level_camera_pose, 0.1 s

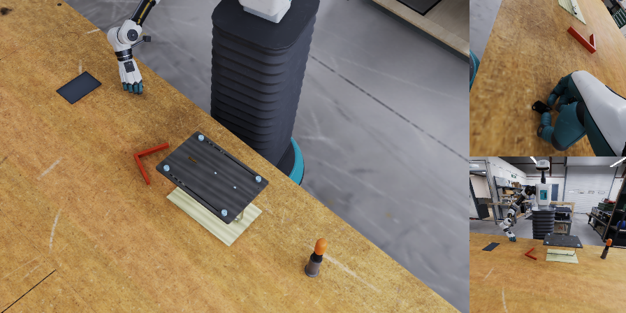R -301 1707 1518, 1 100 -3, 40 -3 -91, 5, tips 17 32 106, 18 61 108, 7 43 74, -10 40 66, -21 39 60. Base. Camera 1703, 4 81 58, 100 -5 0
R425927630501600497540497409005t500500500i500500500m500500500r500500500l500500500 B500500500

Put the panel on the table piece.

R425927630501600497540496409005m500500499r500500499
